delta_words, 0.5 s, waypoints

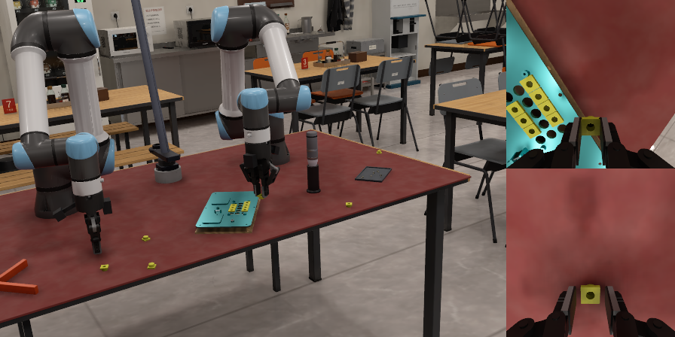R -470 635 1436, -1 100 0, -33 0 94, 30. L -13 572 1620, 1 100 1, 82 0 -58, 19. Camera 1427, -2 30 95, 100 6 0

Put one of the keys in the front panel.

R right 0 tipaway 0 L left 55 down 25 near 7 ccw 29 close 6
